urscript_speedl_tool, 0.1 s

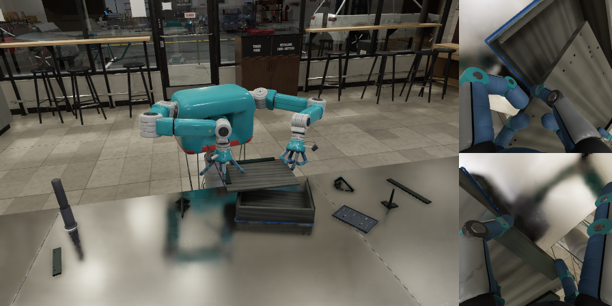R -49 664 1121, -4 100 -1, -15 0 99, 78, tips 0 -44 123, 92 0 112, 0 47 124, -91 0 113. L 263 668 1168, -20 90 -39, 13 -37 -92, 6, tips 0 0 123, 19 0 91, 0 -19 91, -19 0 91. Base. Camera 793, -1 45 89, 100 3 0

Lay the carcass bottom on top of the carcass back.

speedl(in_tool([0.010, 0.010, -0.001, 0.00, 0.00, 0.00]), a=5) # right
rq_move(95) # right
set_thumb([0.000, 0.000, 0.000]) # right
set_index([0.000, 0.000, 0.000]) # right
set_middle([0.000, 0.000, 0.000]) # right
set_ring([0.000, 0.000, 0.000]) # right
speedl(in_tool([-0.010, -0.006, -0.002, 0.00, 0.00, 0.00]), a=5) # left
rq_move(238) # left
set_thumb([0.000, 0.000, 0.000]) # left
set_index([0.000, 0.000, 0.000]) # left
set_middle([0.000, 0.000, 0.000]) # left
set_ring([0.000, 0.000, 0.000]) # left
set_base([-0.007, -0.003, 0.05])
